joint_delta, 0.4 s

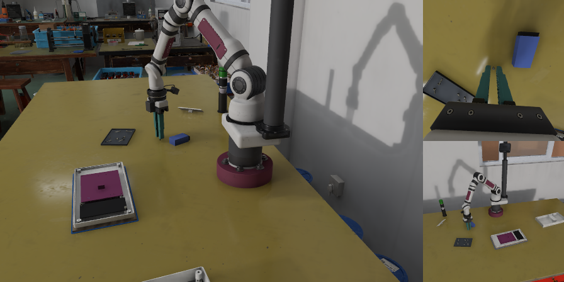R joints 54 42 108 -9 35 -89, 229 -316 784, 0 0 -100, -44 90 0, 13. Camera 314 918 1303, -20 -89 -41, -97 22 0

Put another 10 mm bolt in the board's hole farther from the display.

R500502498500500500496
